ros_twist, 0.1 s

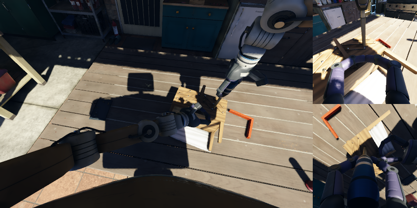R 427 -275 278, 0 0 -100, -50 87 0, 22, tips 0 -21 145, 0 18 146. L 400 -225 176, 46 -80 -38, -87 -50 0, 0, tips 0 6 129, 0 -5 130. Base. Head 0 55. Camera 90 -2 682, 57 0 -82, 0 -100 0

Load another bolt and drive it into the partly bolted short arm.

right_twist: {linear: {x: 0.000, y: 0.000, z: 0.000}, angular: {x: 0.00, y: 0.00, z: 0.00}}
right_gripper: {position: 0.008}
right_thumb: {thumb_x: 0.000, thumb_y: 0.000, thumb_z: 0.000}
right_index: {index_x: 0.000, index_y: 0.000, index_z: 0.000}
left_twist: {linear: {x: 0.000, y: 0.000, z: 0.000}, angular: {x: 0.00, y: 0.00, z: 0.00}}
left_gripper: {position: 0.000}
left_thumb: {thumb_x: 0.000, thumb_y: 0.000, thumb_z: 0.000}
left_index: {index_x: 0.000, index_y: 0.000, index_z: 0.000}
cmd_vel: {linear: {x: 0.000, y: 0.000}, angular: {z: 0.00}}
head: {pan: 0.00, tilt: 0.00}
